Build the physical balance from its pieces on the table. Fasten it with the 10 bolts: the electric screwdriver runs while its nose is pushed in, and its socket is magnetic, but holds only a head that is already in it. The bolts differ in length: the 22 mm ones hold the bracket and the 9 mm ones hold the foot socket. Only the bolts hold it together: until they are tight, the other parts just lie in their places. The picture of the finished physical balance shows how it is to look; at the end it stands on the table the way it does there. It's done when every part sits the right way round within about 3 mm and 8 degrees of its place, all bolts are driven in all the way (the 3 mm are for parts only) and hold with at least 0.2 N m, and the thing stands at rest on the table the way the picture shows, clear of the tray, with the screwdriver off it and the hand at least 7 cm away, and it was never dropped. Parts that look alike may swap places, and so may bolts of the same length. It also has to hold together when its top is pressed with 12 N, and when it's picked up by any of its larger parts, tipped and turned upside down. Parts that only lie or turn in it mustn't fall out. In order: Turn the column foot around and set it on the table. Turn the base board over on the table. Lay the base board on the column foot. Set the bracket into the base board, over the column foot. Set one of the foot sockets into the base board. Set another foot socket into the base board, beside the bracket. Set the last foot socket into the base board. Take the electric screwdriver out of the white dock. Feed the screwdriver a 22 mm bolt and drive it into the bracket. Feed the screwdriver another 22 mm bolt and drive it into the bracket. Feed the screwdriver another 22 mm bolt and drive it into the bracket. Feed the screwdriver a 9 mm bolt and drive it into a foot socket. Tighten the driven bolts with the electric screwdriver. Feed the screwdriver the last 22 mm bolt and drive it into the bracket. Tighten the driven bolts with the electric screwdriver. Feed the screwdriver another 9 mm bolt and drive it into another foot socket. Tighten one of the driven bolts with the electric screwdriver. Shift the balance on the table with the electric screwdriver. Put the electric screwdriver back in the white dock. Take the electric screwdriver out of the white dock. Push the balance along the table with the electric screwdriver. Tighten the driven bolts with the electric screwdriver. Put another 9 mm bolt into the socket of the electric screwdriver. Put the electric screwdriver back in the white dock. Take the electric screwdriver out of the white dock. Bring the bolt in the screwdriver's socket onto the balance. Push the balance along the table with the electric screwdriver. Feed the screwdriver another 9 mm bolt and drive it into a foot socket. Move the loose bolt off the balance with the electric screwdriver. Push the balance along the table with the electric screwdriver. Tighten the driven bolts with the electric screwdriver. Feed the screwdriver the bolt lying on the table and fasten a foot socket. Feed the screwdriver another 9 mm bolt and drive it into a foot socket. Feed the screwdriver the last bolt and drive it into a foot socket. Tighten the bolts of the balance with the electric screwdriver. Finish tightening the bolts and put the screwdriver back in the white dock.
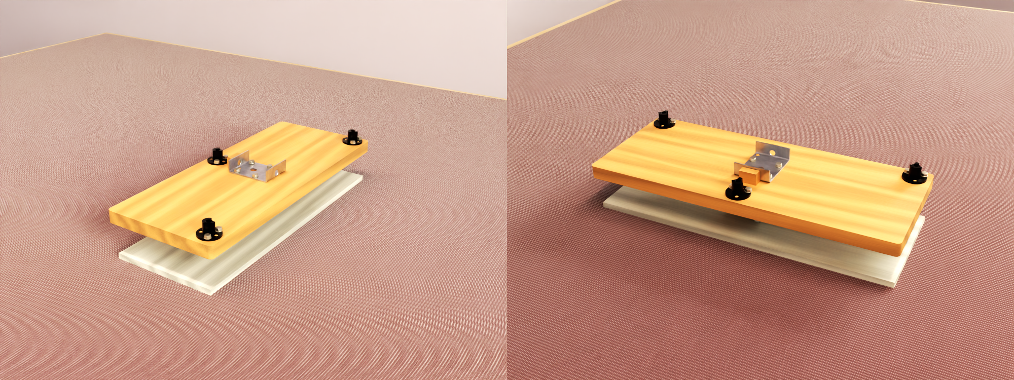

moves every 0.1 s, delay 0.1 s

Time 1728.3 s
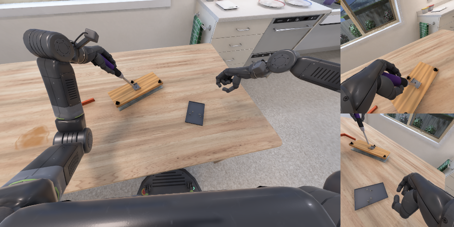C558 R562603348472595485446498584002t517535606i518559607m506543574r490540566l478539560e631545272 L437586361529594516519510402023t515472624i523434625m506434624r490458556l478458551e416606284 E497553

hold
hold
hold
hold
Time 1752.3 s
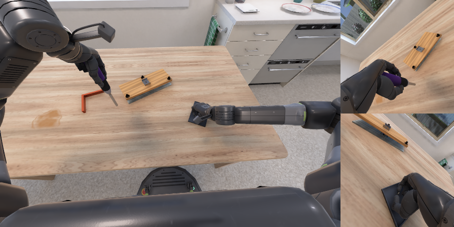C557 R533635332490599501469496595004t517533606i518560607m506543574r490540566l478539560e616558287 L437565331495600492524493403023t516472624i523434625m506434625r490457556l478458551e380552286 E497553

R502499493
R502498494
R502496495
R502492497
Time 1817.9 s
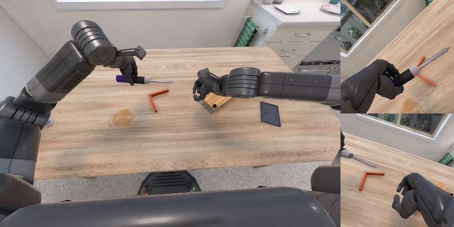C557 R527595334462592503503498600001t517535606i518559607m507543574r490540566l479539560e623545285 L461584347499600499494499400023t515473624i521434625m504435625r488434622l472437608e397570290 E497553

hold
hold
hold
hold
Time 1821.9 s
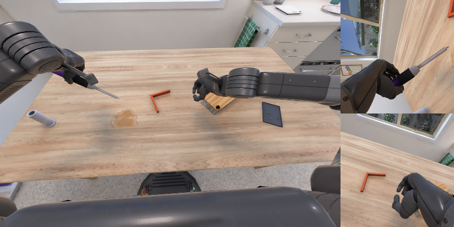C558 R529596330462592503503498600001t517535606i518559607m507543574r490540566l479539560e623545282 L410572332438578508486499401023t516473624i521434625m504435625r488434622l473438609e375556263 E497553

L462490491501502514500
L462490491501502514500
L462491491502502515500
L463491490502501514500
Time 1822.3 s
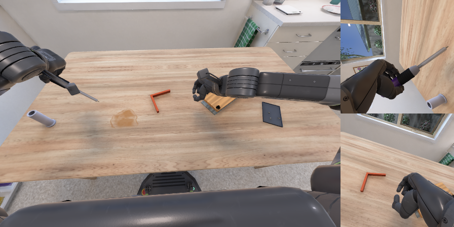C558 R529596330462592502503498600001t517535606i518559607m507543574r490540566l479539560e623545282 L394568329424564511484498401023t516473624i521434625m504435625r487435622l473438609e370554252 E497553

L463491490501501514500
L463491490501502514500
L462491490502502514500
L462491490502502514500
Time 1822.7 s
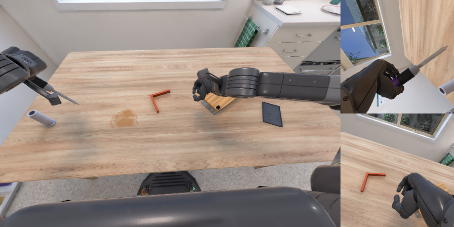C558 R529596330462592503503498600001t517535606i518559607m507543574r490540566l479539560e623545282 L376564325412546514482496402023t516473624i521434625m504435625r487435622l473438609e366551234 E497553

L463491491502501514500
L463491491501501515500t499471490
L463491491501502514500
L462491490501502514500
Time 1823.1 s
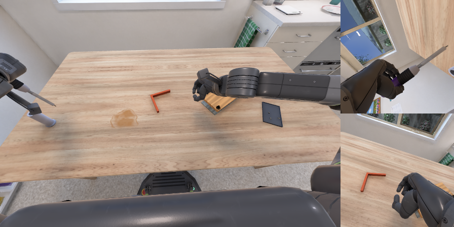C557 R533595337462592502502498600001t517535606i518559607m507543574r490540566l479539560e627544289 L364559326405527515482495402023t516473624i521434625m504435625r487435622l473438609e370546226 E497553

L463493491502502513500e503492472
L465494492502502513500
L471497494501501511500
L479501495500501508500
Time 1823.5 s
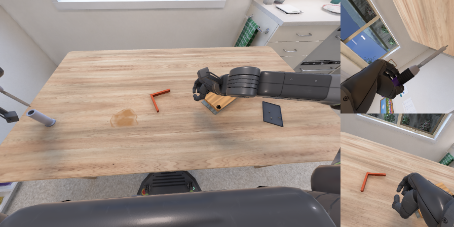C558 R529595330462592503503498600001t517535606i518559607m507543574r490540566l479539560e623545282 L347557319402511519480493402023t516473625i521434625m504435625r487435622l473438609e367543213 E497553

L488506497500501505500
L494510498l499501499
L498511499501500501500
L500510499
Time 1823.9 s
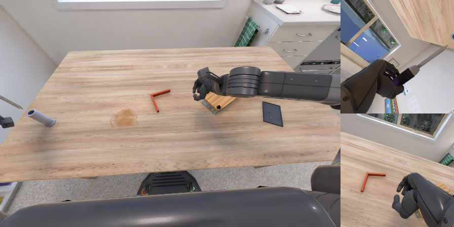C558 R530595330462592503503498600001t517535606i518559607m507543574r490540566l479539560e623545282 L342561318402505520480492402023t516473625i521434625m504435625r487435622l472438608e367542210 E497553

L501506500l500501500
L501503500
L501501500t498472489l501501500
hold
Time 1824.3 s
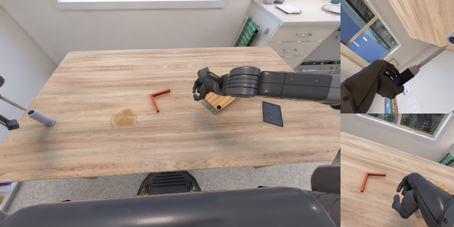C558 R530595330462592503503498600001t517535606i518559607m507543574r490540566l479539560e623545282 L342564318402505520480493402023t516473625i521434625m504435625r487435622l472439608e367542210 E497553

hold
hold
Li499516495
hold
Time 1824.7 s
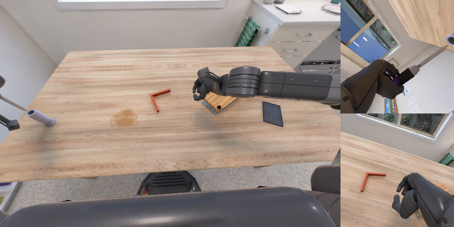C558 R529595330462592503503498600001t517535606i518559607m507543574r490540566l479539560e623545282 L342564318402505520480493402023t516472624i521434625m504435625r487435622l473438608e367542210 E497553

hold
hold
hold
hold
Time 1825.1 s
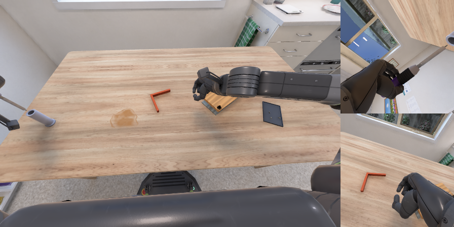C558 R529595330462592503503498600001t517535606i518559607m507543574r490540566l479539560e623545282 L342564318402505520480493402023t516472624i521434625m504435625r487435622l473438608e367542210 E497553

hold
hold
hold
hold
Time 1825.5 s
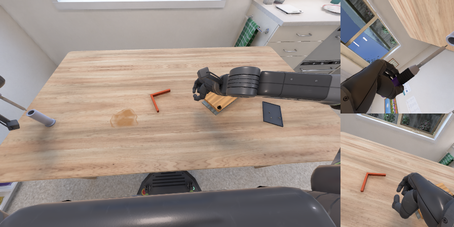C558 R529595330462592503503498600001t517535606i518559607m507543574r490540566l479539560e623545282 L342564318402505520480493402023t516472624i521434625m504435625r487435622l473438608e367542210 E497553

hold
hold
hold
hold
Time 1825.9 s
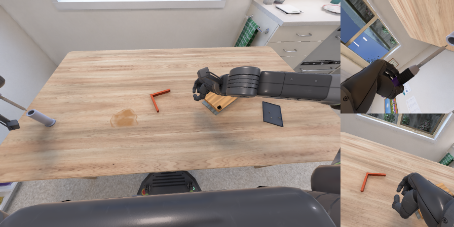C558 R529595330462592503503498600001t517535606i518559607m507543574r490540566l479539560e623545282 L342564318402505520480493402023t516472624i521434625m504435625r487435622l473438608e367542210 E497553

hold
hold
Lt497472490
hold
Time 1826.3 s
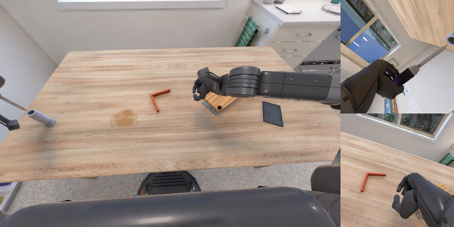C558 R529595330462592503503498600001t517535606i518559607m507543574r490540566l479539560e623545282 L342564318402505520480493402023t516472624i521434625m504435625r487435622l473438608e367542210 E497553

hold
hold
hold
hold
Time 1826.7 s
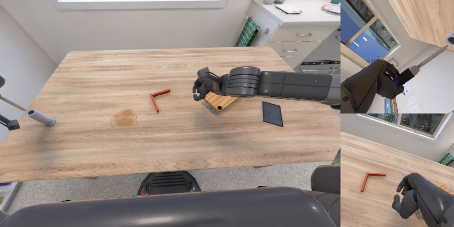C558 R529595330462592503503498600001t517535606i518559607m507543574r490540566l479539560e623545282 L342564318402505520480493402023t515473624i521434625m504435625r487435622l472438608e367542210 E497553

hold
hold
hold
hold
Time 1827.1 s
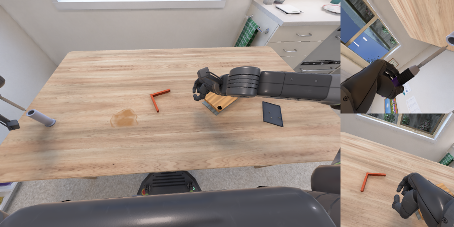C558 R529595330462592503503498600001t517535606i518559607m507543574r490540566l479539560e623545282 L342564318402505520480493402023t515473624i521434625m504435625r487435622l472438608e367542210 E497553

hold
hold
hold
hold
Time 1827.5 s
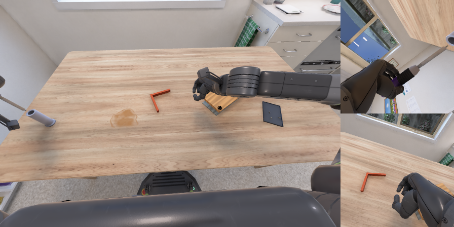C558 R529595330462592503503498600001t517535606i518559607m507543574r490540566l479539560e623545282 L342564318402505520480493402023t515473624i521434625m504435625r487435622l472438608e367542210 E497553

hold
hold
hold
hold
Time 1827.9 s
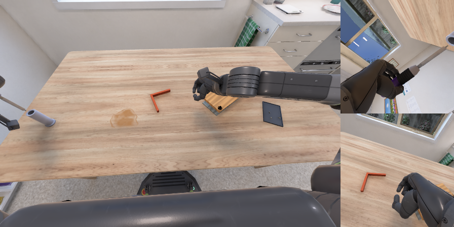C558 R529595330462592503503498600001t517535606i518559607m507543574r490540566l479539560e623545282 L342564318402505520480493402023t515473624i521434625m504435625r487435622l472438608e367542210 E497553

Ll500502500
L502499500500500501500
L503500500l500501500
L504505500500500502500
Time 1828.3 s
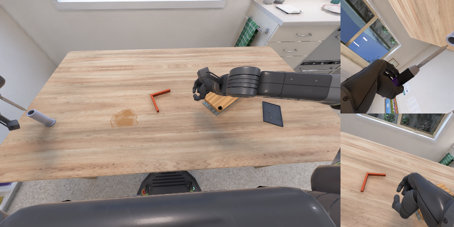C558 R529595330462592503503498600001t517535606i518559607m507543574r490540566l479539560e623545282 L342564318402504520480493402023t515473624i521434625m504435625r487435622l472439609e367542210 E497553

L504509500501500502500r501504499
L504513500501500502500
L503514500
L502517500
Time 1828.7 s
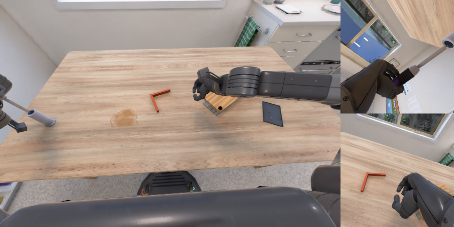C558 R529595330462592503503498600001t517535606i518559607m507543574r490540566l479539560e623545282 L343568318402502520480493402023t515473624i521434625m504435625r488435622l472439609e367543212 E497553

L501517500
L501517500
L501518500
L501520500
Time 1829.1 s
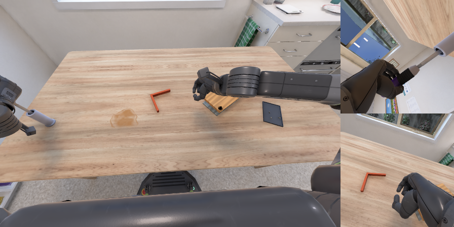C558 R529595330462592503503498600001t517535606i518559607m507543574r490540566l479539560e623545282 L343577318402502520480493402023t515473624i521434625m504435625r488435622l472439609e366544215 E497553

L501519500
L502519500
L502518499t498472490
L502516499l501501500
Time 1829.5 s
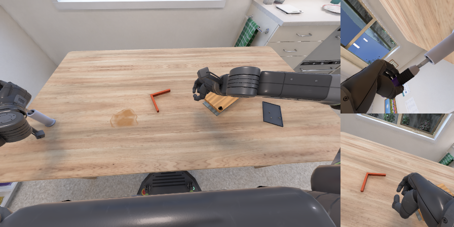C558 R529595330462592503503498600001t517535606i518559607m507543574r490540566l479539560e623545282 L343585318402502520480493402023t515473624i521434625m504435625r488435622l472439609e366546217 E497553

L502512499
L502507500r500503499
L501504500
L500503499
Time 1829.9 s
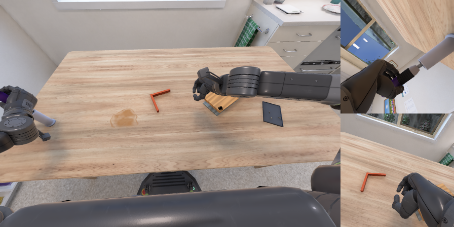C558 R530595330462592503503498600001t517535606i518559607m507543574r490540566l479539560e623545282 L344590318402502520480493402023t515473624i521434625m504435625r488435622l473438609e366547219 E497553

hold
L501500500
hold
L501498500
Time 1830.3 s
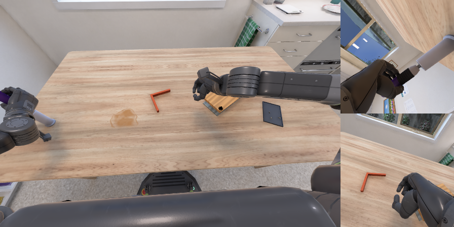C558 R529595330462592503503498600001t517535606i518559607m507543574r490540566l479539560e623545282 L343591318402502520480493402023t515473624i521434625m504435625r488435622l473438609e366548220 E497553

hold
hold
hold
hold
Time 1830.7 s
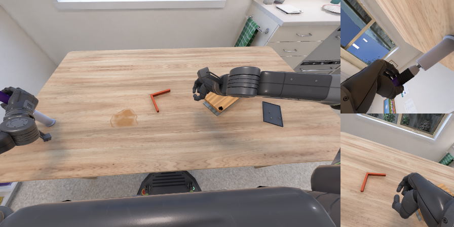C558 R529595330462592503503498600001t517535606i518559607m507543574r490540566l479539560e623545282 L343591318402502520480493402023t515473624i521434625m504435625r488435622l473438609e366548220 E497553

L502499500
L502500500
L502502500
L501502500
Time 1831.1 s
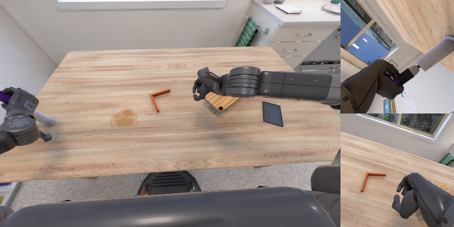C558 R529595330462592503503498600001t517535606i518559607m507543574r490540566l479539560e623545282 L343591318402502520480493402023t515473624i521434625m504435625r488435622l473438609e366548220 E497553

L501502499
L501501499
L501501499
L501501500
